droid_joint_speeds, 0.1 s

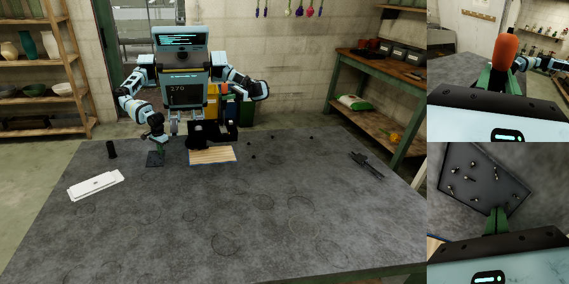R joints 111 25 -92 73 -97 82 92, 607 -162 775, 0 0 -100, -69 -72 0, 2. L joints 91 51 -42 91 -43 46 -58, 617 190 1100, 34 -94 0, -94 -34 0, 29. Torso joints 353. Base. Camera 1807 -1 1593, -84 10 -54, 12 99 0

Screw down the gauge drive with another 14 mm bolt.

[0.00, 0.00, 0.00, 0.00, 0.00, 0.00, 0.00, 1.00, -0.05, 0.00, 0.01, 0.01, 0.01, 0.00, -0.04, 1.00, 0.000, 0.000, 0.000, 0.00]
